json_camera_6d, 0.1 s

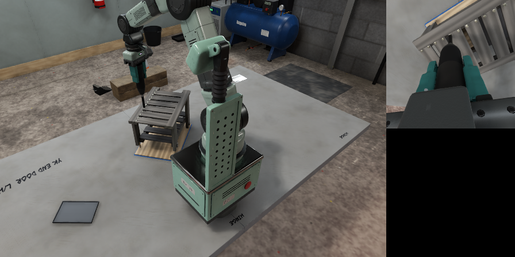R -227 -217 1127, 2 79 61, 53 -53 66, 37. Camera 1644, -2 -79 -61
{"arm": {"position": [-0.227, -0.217, 1.127], "rotation": [-0.847, -0.311, 0.432, 0.532, -0.531, 0.660], "gripper": 0.037}}

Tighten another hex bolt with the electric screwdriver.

{"arm": {"position": [-0.227, -0.215, 1.128], "rotation": [-0.847, -0.311, 0.432, 0.531, -0.530, 0.661], "gripper": 0.027}}
